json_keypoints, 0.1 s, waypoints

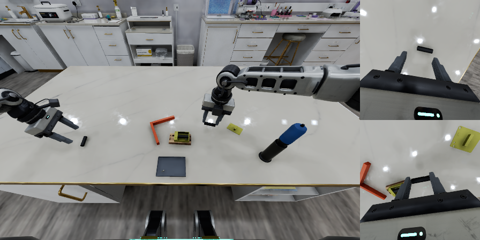R 472 -137 847, 2 7 -100, -21 -97 -8, 47. L 425 471 816, 8 -33 -94, -98 -21 -1, 66. Base. Head 0 48. Camera 119 0 1243, 67 0 -74, 0 -100 0
{"right": {"points": [469.7, -145.3, 966.7, 479.3, -103.7, 849.6, 465.0, -169.5, 844.5]}, "left": {"points": [415.3, 511.0, 928.5, 382.5, 462.1, 815.4, 466.6, 480.4, 815.9]}, "base": [0.0, 0.0, 0.000], "head": [-0.001, 0.837]}

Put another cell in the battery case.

{"right": {"points": [453.0, -100.5, 966.3, 459.3, -61.3, 849.4, 450.6, -118.0, 844.1]}, "left": {"points": [416.1, 511.0, 927.7, 382.9, 461.6, 815.0, 467.1, 479.7, 815.1]}, "base": [0.8, 0.0, 0.000], "head": [-0.001, 0.835]}
